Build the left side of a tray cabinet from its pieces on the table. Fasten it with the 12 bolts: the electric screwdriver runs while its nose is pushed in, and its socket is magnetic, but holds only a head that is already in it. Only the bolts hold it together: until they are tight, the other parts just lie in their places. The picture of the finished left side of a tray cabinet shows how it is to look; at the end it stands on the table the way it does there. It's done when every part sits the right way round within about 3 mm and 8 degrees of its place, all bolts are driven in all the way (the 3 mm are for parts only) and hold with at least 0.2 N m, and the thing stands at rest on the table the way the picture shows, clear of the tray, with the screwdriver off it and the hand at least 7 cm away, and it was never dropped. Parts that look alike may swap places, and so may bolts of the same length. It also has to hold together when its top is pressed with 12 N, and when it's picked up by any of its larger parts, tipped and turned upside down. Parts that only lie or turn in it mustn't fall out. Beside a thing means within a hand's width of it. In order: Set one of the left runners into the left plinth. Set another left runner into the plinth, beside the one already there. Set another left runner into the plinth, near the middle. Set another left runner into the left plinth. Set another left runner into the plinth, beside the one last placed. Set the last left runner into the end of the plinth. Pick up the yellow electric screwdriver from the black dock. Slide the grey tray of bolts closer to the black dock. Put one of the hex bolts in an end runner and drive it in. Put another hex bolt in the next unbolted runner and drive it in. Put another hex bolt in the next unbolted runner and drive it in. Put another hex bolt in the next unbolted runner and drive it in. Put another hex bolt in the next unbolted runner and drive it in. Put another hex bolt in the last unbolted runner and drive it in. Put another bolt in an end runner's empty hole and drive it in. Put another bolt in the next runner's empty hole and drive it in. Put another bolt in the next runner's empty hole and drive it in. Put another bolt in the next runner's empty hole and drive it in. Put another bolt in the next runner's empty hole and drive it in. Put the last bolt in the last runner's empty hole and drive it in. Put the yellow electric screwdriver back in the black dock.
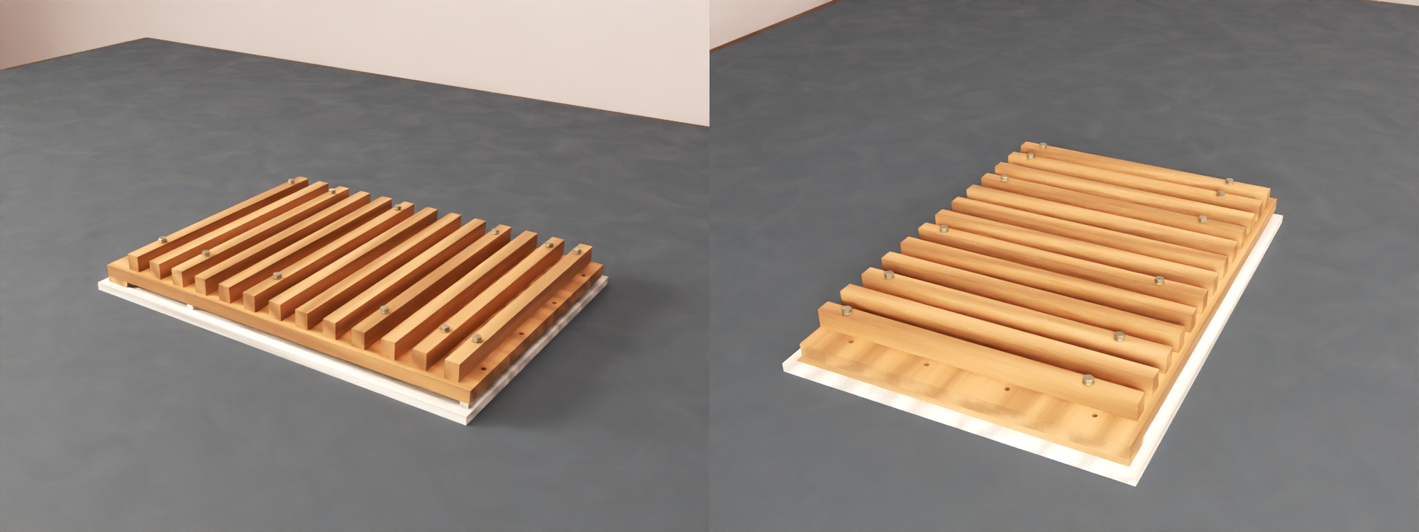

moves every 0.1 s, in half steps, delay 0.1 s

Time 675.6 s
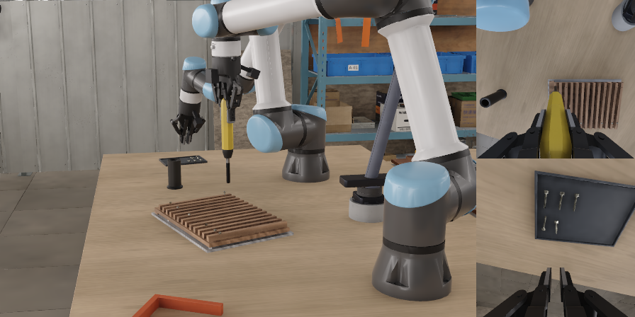C514 R456627835486595527411500454012 L496582685502600501549500413028

R500500500
hold
hold
hold
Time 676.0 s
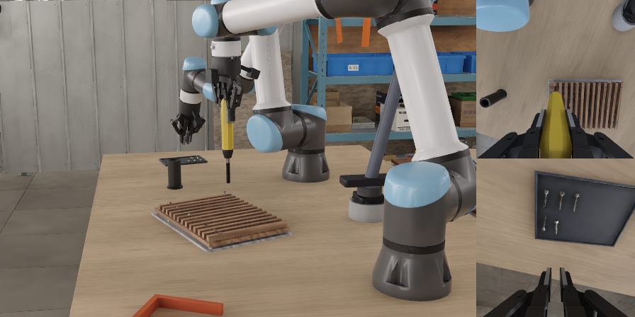C514 R456627835485595527411500454012 L496582685502600501549500413028

hold
hold
hold
hold
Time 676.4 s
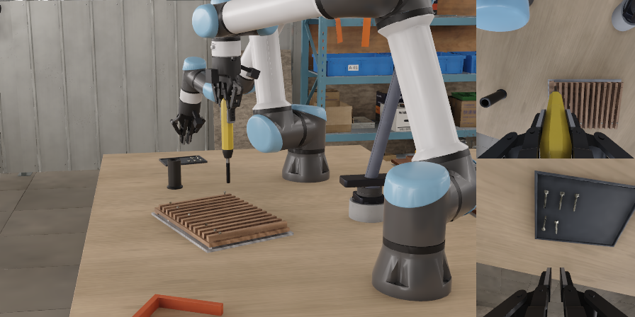C514 R456627835485595527411500454012 L496582685502600501549500413028

hold
L498500500
L498502498
L495506497
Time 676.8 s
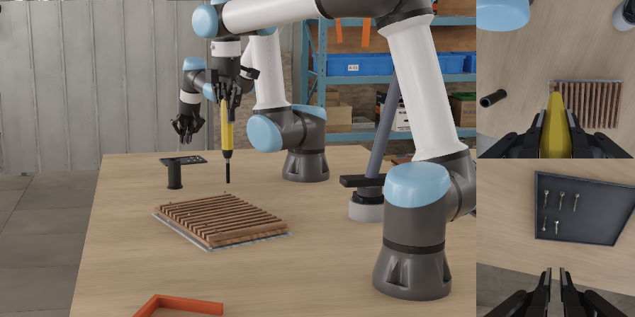C514 R456627835485595527411500454012 L496582685502600501549500413028

L493506497
L493508497
L495506497
L495506497
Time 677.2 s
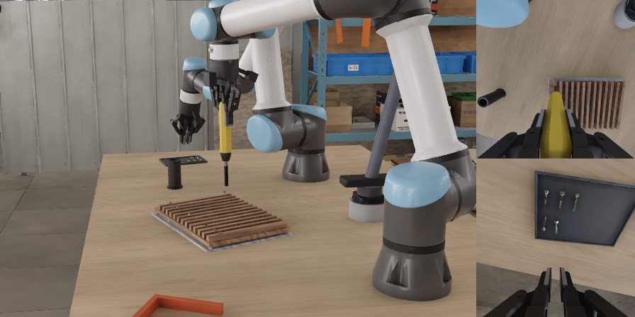C514 R456627835485595527411500454012 L495584684502600501549500413028

L493506497
L496508499
L498508498
L500506500
